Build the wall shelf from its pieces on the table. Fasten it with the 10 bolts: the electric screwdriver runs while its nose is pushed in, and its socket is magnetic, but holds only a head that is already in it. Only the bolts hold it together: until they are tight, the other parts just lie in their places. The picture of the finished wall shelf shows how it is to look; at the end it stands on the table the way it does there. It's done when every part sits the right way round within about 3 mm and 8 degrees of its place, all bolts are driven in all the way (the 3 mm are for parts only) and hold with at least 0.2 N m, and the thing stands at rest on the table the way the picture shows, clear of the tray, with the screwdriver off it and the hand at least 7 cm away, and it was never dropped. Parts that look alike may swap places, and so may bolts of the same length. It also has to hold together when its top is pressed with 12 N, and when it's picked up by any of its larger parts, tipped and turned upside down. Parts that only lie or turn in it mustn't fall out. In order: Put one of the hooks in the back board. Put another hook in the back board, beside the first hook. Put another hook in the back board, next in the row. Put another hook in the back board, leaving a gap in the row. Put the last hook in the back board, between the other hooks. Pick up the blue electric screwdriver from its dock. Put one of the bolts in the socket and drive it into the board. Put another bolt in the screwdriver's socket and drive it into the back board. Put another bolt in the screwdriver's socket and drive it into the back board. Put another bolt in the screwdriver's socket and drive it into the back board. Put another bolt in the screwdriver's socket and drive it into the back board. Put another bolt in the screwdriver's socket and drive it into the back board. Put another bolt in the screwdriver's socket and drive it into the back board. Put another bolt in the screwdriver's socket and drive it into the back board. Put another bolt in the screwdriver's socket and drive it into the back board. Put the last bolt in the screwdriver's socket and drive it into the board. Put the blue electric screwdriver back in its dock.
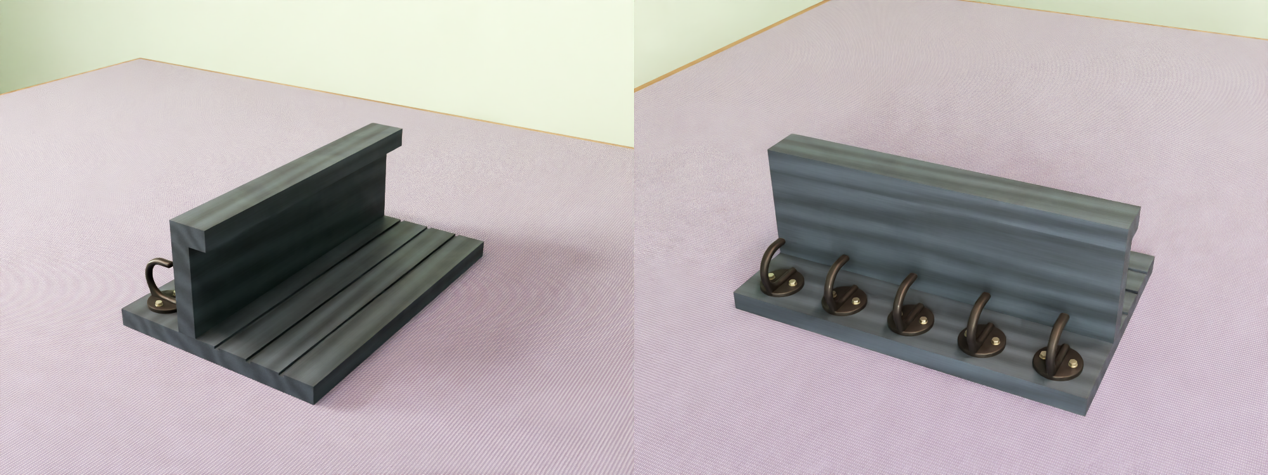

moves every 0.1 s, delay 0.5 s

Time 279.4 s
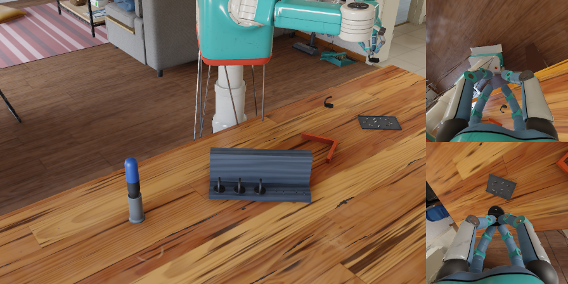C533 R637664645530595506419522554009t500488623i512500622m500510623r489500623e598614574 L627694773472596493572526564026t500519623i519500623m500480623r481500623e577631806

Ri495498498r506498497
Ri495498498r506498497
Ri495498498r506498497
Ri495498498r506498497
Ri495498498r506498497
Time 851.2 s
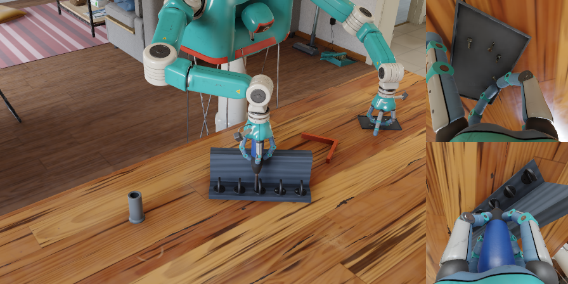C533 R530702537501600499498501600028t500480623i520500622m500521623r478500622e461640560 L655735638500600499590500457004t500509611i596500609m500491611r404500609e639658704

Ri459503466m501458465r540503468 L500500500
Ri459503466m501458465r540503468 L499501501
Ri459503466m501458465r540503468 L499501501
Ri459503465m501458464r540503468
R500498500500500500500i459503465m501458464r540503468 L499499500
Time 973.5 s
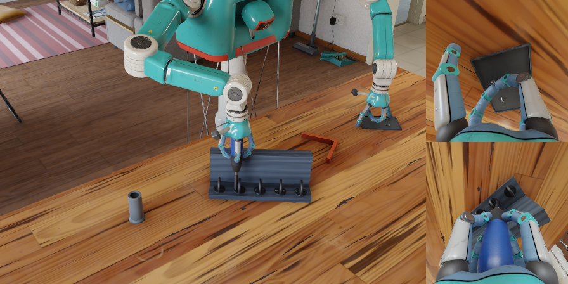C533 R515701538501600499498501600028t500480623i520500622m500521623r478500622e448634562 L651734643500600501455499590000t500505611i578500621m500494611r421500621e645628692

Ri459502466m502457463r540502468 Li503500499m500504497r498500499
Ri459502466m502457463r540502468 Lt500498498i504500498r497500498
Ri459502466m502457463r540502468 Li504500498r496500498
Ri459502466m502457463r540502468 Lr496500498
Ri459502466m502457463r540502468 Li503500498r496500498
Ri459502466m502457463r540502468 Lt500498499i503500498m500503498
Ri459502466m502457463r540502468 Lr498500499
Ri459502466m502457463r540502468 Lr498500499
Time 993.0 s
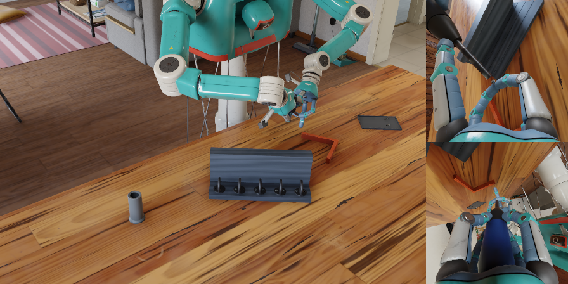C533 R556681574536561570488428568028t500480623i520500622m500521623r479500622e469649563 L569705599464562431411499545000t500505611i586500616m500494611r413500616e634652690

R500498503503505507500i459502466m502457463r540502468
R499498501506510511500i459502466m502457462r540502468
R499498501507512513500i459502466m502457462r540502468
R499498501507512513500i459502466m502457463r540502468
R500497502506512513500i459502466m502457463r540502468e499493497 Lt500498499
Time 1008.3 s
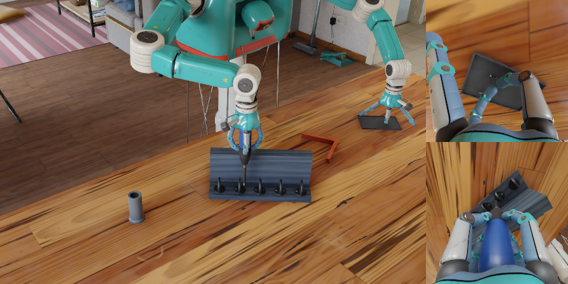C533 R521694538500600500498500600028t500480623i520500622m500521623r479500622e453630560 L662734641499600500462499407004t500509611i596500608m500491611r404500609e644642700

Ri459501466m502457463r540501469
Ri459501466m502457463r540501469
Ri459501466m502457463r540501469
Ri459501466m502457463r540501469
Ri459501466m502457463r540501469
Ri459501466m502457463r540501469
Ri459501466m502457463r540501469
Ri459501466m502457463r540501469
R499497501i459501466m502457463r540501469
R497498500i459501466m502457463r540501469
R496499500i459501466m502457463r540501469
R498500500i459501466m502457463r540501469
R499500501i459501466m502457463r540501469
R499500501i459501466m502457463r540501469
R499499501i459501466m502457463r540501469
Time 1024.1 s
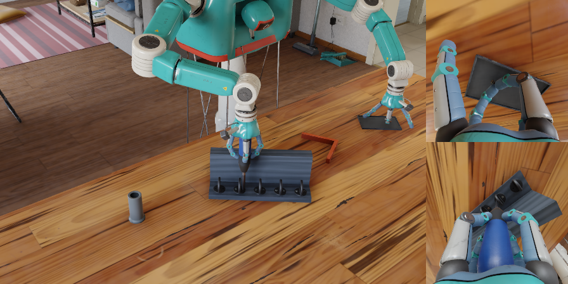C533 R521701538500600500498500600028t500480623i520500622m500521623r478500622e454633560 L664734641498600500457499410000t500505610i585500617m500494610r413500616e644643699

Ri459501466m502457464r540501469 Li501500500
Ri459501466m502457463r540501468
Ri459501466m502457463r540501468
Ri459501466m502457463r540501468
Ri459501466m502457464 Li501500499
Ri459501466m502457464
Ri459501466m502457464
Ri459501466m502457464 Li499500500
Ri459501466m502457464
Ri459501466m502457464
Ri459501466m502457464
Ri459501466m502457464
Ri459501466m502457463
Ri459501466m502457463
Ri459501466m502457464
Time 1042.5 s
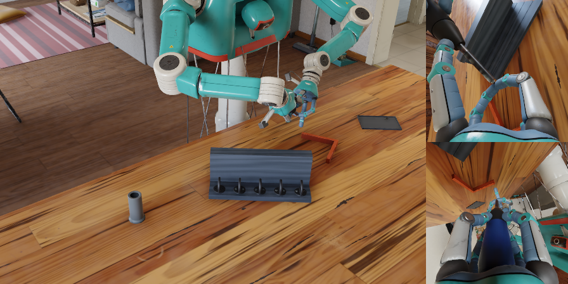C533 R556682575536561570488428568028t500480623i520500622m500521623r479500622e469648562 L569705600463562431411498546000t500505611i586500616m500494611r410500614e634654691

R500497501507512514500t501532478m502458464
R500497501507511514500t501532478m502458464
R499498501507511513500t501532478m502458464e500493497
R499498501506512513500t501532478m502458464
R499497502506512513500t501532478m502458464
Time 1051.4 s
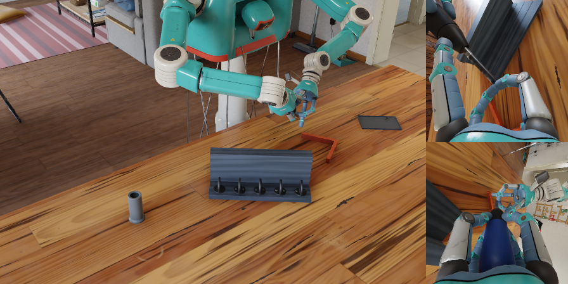C533 R557683576536561570587451498028t500480623i520500622m500521623r478500622e469641560 L569704600463562431411498546000t500505610i589500615m500495610r410500613e634653691

Ri459499465m502458464r540499468 Lt500499500
Ri459499465m502458464r540499468
R498495497i459499465m502458464r540499468
R494491491i459499465m502458464r540499468
R491488484i459499465m502458464r540499468e495490497
R489489479i459499465m502458464r540499468
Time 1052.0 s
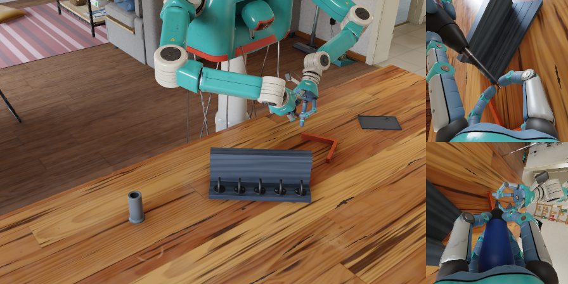C533 R557683576536561570587451498028t500480623i520500622m500521623r478500622e469641560 L569705600463562431411498546010t500512611i597500608m500489611r404500609e634654691

R486491474498499499500i459499465m502458464r540499468 L501496502
R481491467493496497500i459499465m502458464r540499468 L504492507501499500500
R478488462488491495500i459499465m502458464r540499468 L511492513504497502500
R478481461482486493500i459499465m502458464r540499468 L522497518510491508500
R479476463478483492500i459499465m502458464r540499468e497476496 L532503520516484512500t500499499m500502499e515488518
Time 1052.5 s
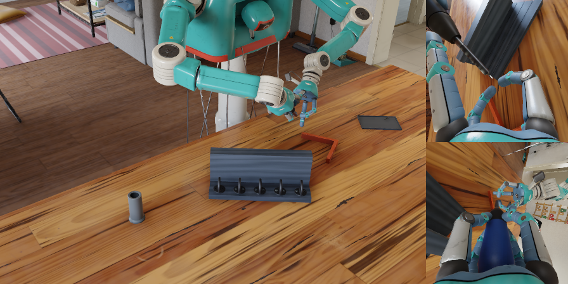C533 R554680571536561570587451498028t500480623i520500622m500521623r478500622e468639559 L569705600463562431411498546010t500512611i597500608m500489611r404500609e634654691

R478474465478481493500i459499465m502458464r540499468 L538507522519480514500t500494496i498500502m500508495r501500501
R475477468479480494500i459499465m502458464r540499468 L541508522520478514500t500489492i496500504m500515488r504500503
R473484472479479495500i459499465m502458464r540499468 L542508522521476514500t500487490i493500505m500519484r506500505
R471491477479478496500i459499465m502458464r540499468 L541507521520475513500t500492494i494500505m500513490r505500504e511488516
R467497484480477497500i459499465m502458464r540499468 L541508520520474512500t500504505i504500497m500495505r496500497
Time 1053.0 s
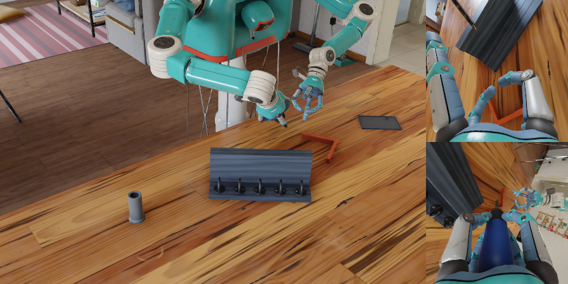C533 R544674552531573561581446524028t500480623i520500622m500521623r478500622e466633558 L577703606465567434407487535009t500512611i597500608m500489611r404500609e638651695

R463503491481477499500i459499465m502458464r540499468 L542508520519473510500
R461511498482477500500i459499465m502458464r540499468 L541508521518472509500
R460517503482476501500i459499465m502458464r540499468e464488511 L541508522517472508500
R457520506483475503500i459499465m502458464r540499468 L541508522517471507500
R458521508485477504500i459499465m502458464r540499468 L540507522517471506500
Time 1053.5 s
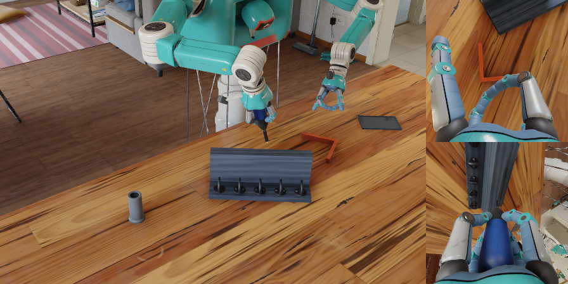C533 R529667535519591538556458572028t500480623i520500622m500521623r478500622e461622557 L600709618472581449411458482000t500505607i591500613m500496607r409500613e646645706

R465521508488480504500i459499465m502458464r540499468 L539507522516470505500
R475521508491485503500i459499465m502458464r540499468 L540508522515469503500
R489523508495493502500i459499465m502458464r540499468 L540510522515469502500
R498523508499498501500i459499465m502458464r540499468 L540510522514469501500
R502520505i459499465m502458464r540499468 L540509521513469499500
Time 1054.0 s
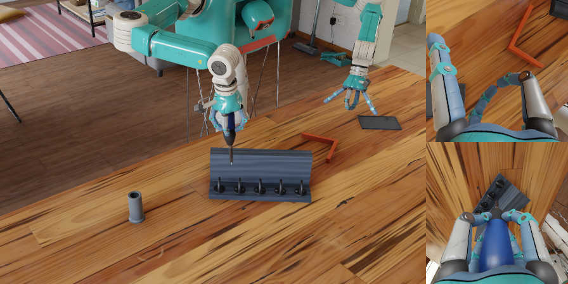C533 R506677535505599511516489598028t500480623i520500622m500521623r478500622e442617563 L623714629481592466444462427004t500509611i595500610m500491611r404500609e649642714

R502513503i459499465m502458464r540499468 L540508520512469498500
R501504502i459499465m502458464r540499468 L536509517511471497500
Ri459499465m502458464r540499468 L530512515508477497500
Ri459499465m502458465r540499469 L520516511505487497500
Ri459499465m502458465r540499469 L512518509503494498500
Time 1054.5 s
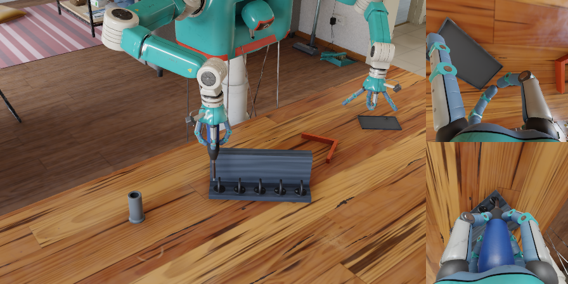C533 R498691538500600500498500600028t500480623i520500622m500521623r478500622e434616567 L646721641491599485499485401004t500509611i595500610m500491611r404500609e650641716

Ri459499465m502458464r540499468 L507516506
Ri459499465m502458464r540499468 L505512504
Ri459499465m502458464r540499468 L502506502
Ri459499465m502458465r540499469
Ri459499465m502458465r540499469
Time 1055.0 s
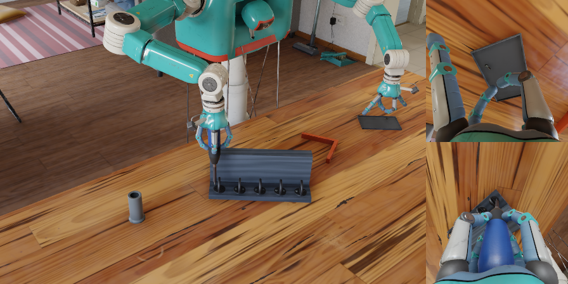C533 R499694539500600500498500600028t500480623i520500622m500521623r478500622e435619566 L663729650499600499539499408004t500509611i595500610m500491611r404500609e648643714

Ri459499465m502458465r540499469
Ri459499465m502458464r540499468
Ri459499465m502458464r540499468
Ri459499465m502458465r540499469
Ri459499465m502458465r540499469
Ri459499465m502458465r540499469
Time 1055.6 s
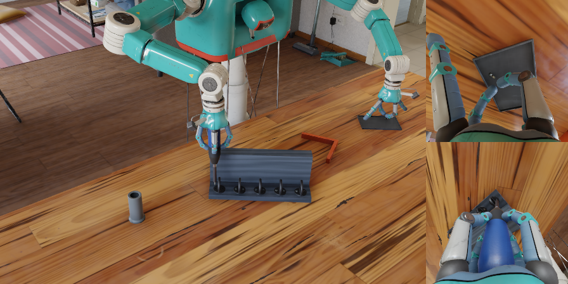C533 R499694539500600500498500600028t500480623i520500622m500521623r478500622e435619566 L664734651499600499540500408004t500509611i595500610m500491611r404500609e647646712

Ri459499465m502458465r540499469
Ri459499465m502458465r540499469
Ri459499465m502458465r540499469
Ri459499465m502458465r540499469
Ri459499465m502458465r540499469
Ri459499465m502458465r540499469
Ri459499465m502458465r540499469
Ri459499465m502458465r540499469
Ri459499465m502458465r540499469
Ri459499465m502458465r540499469
Ri459499465m502458465r540499469
Ri459499465m502458465r540499469
Ri459499465m502458465r540499469
Ri459499465m502458465r540499469
Ri459499465m502458465r540499469
Ri459499465m502458465r540499469
Ri459499465m502458465r540499469
Ri459499465m502458465r540499469
Ri459499465m502458465r540499469
Ri459499465m502458465r540499469
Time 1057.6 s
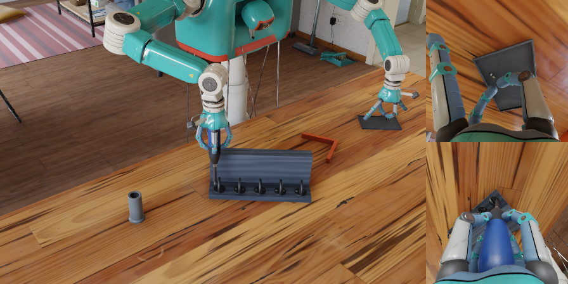C533 R499694539500600500498500600028t500480623i520500622m500521623r478500622e435619566 L664733651500600499539500408004t500509611i595500610m500491611r404500609e647646713

Ri459499465m502458465r540499469
Ri459499465m502458465r540499469
R500498501i459499465m502458465r540499469
R500499501i459499465m502458465r540499469
R501500501499500500500i459499465m502458465r540499469
R501501501i459499465m502458465r540499469
R500501502i459499465m502458465r540499469
Ri459499465m502458465r540499469
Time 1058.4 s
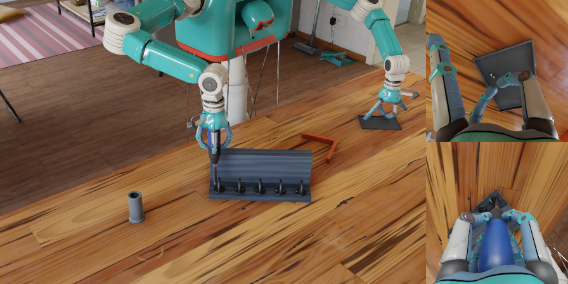C533 R499694539500600500498500600028t500480623i520500622m500521623r478500622e435619566 L664733651500600499539500408004t500509611i595500610m500491611r404500609e647646713

R499499501i459499465m502458465r540499469
Ri459499465m502458465r540499469
R499498501i459499465m502458465r540499469
Ri459499465m502458465r540499469
Ri459499465m502458465r540499469
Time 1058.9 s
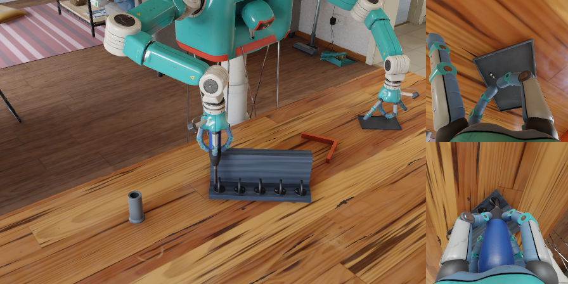C533 R499696539500600500498500600028t500480623i520500622m500521623r478500622e436620566 L664733651500600499539500408004t500509611i595500610m500491611r404500609e647646713

R500497501i459499465m502458465r540499469
Ri459499465m502458465r540499469
Ri459499465m502458465r540499469
Ri459499465m502458465r540499469
Ri459499465m502458465r540499469
Ri459499465m502458465r540499469
Ri459499465m502458465r540499469
Ri459499465m502458465r540499469
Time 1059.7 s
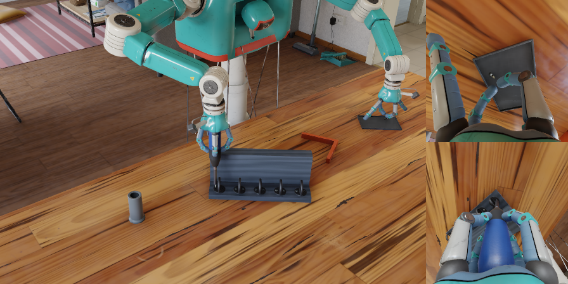C533 R499696539500600500498500600028t500480623i520500622m500521623r478500622e436620566 L664733651500600499539500408004t500509611i595500610m500491611r404500609e647646713

Ri459499465m502458465r540499469
Ri459499465m502458465r540499469
Ri459499465m502458465r540499469
Ri459499465m502458465r540499469
Ri459499465m502458465r540499469
Ri459499465m502458465r540499469
Ri459499465m502458465r540499469
Ri459499465m502458465r540499469
Ri459499465m502458465r540499469
Ri459499465m502458465r540499469
Ri459499465m502458465r540499469
Ri459499465m502458465r540499469
Ri459499465m502458465r540499469
Ri459499465m502458465r540499469
Ri459499465m502458465r540499469
Ri459499465m502458465r540499469
Ri459499465m502458465r540499469
R499499500i459499465m502458465r540499469
R499500500i459499465m502458465r540499469
R499500501i459499465m502458465r540499469
R499500501i459499465m502458465r540499469
R500501501i459499465m502458465r540499469
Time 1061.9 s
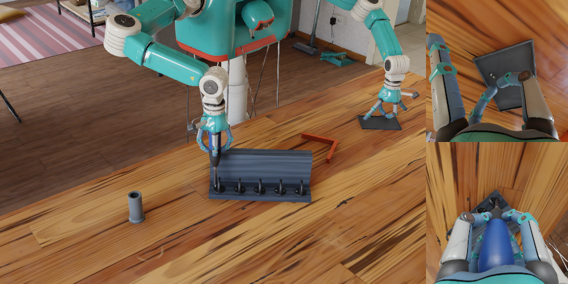C533 R499696539500600500498500600028t500480623i520500622m500521623r478500622e436620566 L664733651500600499539500408004t500509611i595500610m500491611r404500609e647646713

R500502501i459499465m502458465r540499469
R500503501i459499465m502458465r540499469
R499504501i459499465m502458465r540499468
R499498500i459499465m502458465r540499468
R499497501i459499465m502458465r540499468
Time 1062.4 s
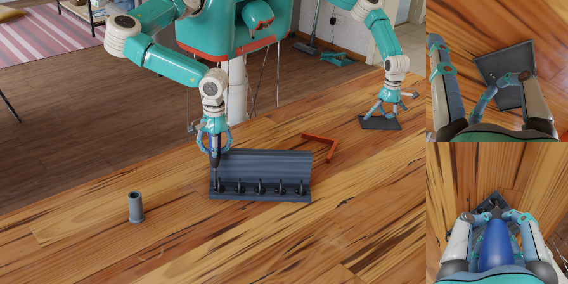C533 R499698539500600500498500600028t500480623i520500622m500521623r478500622e436621566 L664733651500600499539500408004t500509611i595500610m500491611r404500609e647646713

Ri459499465m502458465r540499469
Ri459499465m502458465r540499469
R499499501i459499465m502458465r540499469
Ri459499465m502458465r540499469
Ri459499465m502458465r540499469
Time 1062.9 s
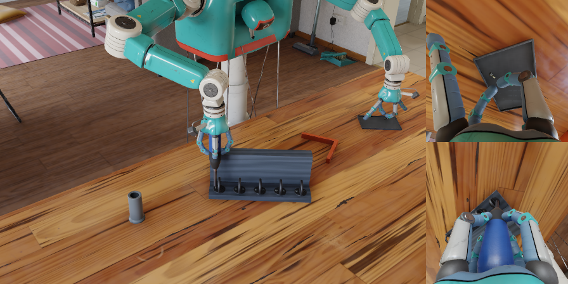C533 R499698539500600499498501600028t500480623i520500622m500521623r478500622e436621566 L664733651500600499539500408004t500509611i595500610m500491611r404500609e647646713

Ri459499465m502458465r540499469
Ri459499465m502458465r540499469
Ri459499465m502458465r540499469
Ri459499465m502458465r540499469
Ri459499465m502458465r540499469
Ri459499465m502458465r540499469
R499497501i459499465m502458465r540499469
R499495501i459499465m502458465r540499469
R500492501i459499465m502458465r540499469
R501489501i459499465m502458465r540499468
R501488500i459499465m502458465r540499468
R500490500i459499465m502458465r540499468
R500493500i459499465m502458465r540499468
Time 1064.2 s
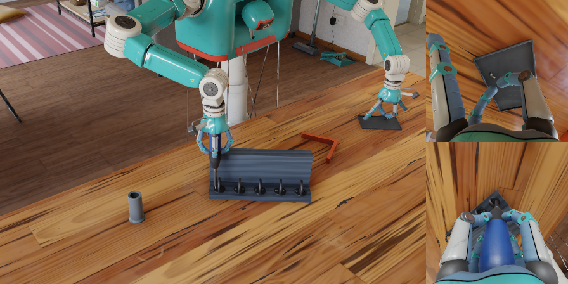C533 R499698539500600500498500600028t500480623i520500622m500521623r478500622e436621566 L664733651500600499539500408004t500509611i595500610m500491611r404500609e647646713

Ri459499465m502458465r540499468
Ri459499465m502458465r540499468
R499497501i459499465m502458465r540498468
Ri459499465m502458465r540498468
Ri459499465m502458465r540498468
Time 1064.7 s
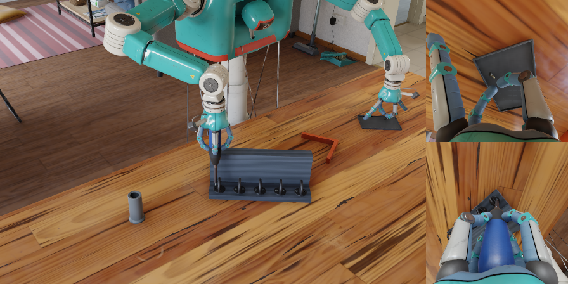C533 R499695539500600500498500600028t500480623i520500622m500521623r478500622e435619566 L664733651500600499539500408004t500509611i595500610m500491611r404500609e647646713

Ri459499465m502458465r540498468
Ri459499465m502458465r540498468
Ri459499464m502458465r540498468
Ri459499464m502458465r540498468
Ri459499465m502458465r540498468
Ri459499465m502458465r540498468
Ri459499465m502458465r540498468
Ri459499464m502458465r540498468
Ri459499464m502458465r540498468
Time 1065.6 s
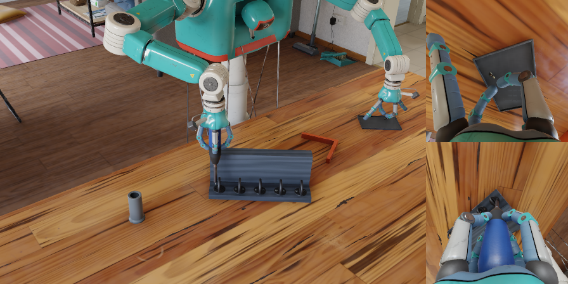C533 R499694539500600500498500600028t500480623i520500622m500521623r478500622e435619566 L664733651500600499539500408004t500509611i595500610m500491611r404500609e647646713

Ri459499464m502458465r540498468
Ri459499465m502458465r540498468
Ri459499465m502458465r540498468
Ri459499464m502458465r540498468
Ri459499464m502458465r540498468
Ri459499464m502458465r540498468
Ri459499464m502458465r540498468
Ri459499464m502458465r540498468
Ri459499464m502458465r540498468
Ri459499464m502458465r540498468
Ri459499464m502458465r540498468
Ri459498464m502458465r540498468
Ri459498464m502458465r540498468
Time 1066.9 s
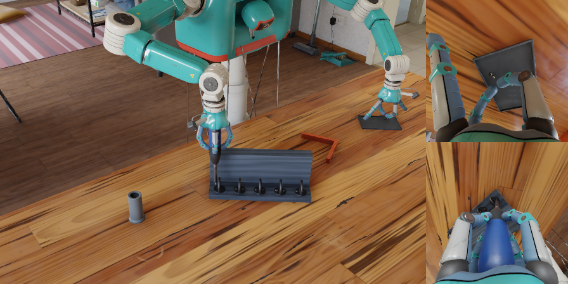C533 R499694539500600500498500600028t500480623i520500622m500521623r478500622e435619566 L664733651500600499539500408004t500509611i595500610m500491611r404500609e647646713

Ri459498464m502458465r540498468
Ri459498464m502458465r540498468
Ri459498464m502458465r540498468
Ri459498464m502458465r540498468
Ri459498464m502458465r540498468
Ri459498464m502458465r540498468
R500498501i459498464m502458465r540498468
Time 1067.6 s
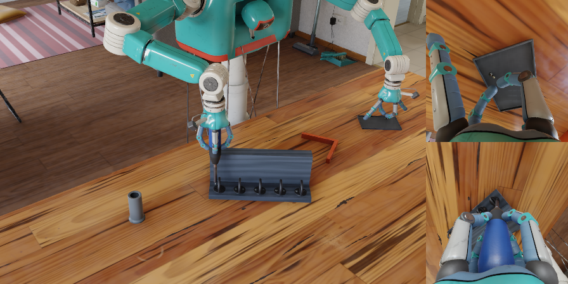C533 R499694539500600500498500600028t500480623i520500622m500521623r478500622e435619566 L664733651500600499539500408004t500509611i595500610m500491611r404500609e647646713

R500500500i459498464m502458465r540498468
R500502500i459498464m502458465r540498468
R499502501i459498464m502458465r540498468
R499502501i459498464m502458465r540498468
R500501501i459498464m502458465r540498468
R500501501i459498464m502458465r540498468
R499501501i459498464m502458465r540498468
R499501501i459498464m502458465r540498468
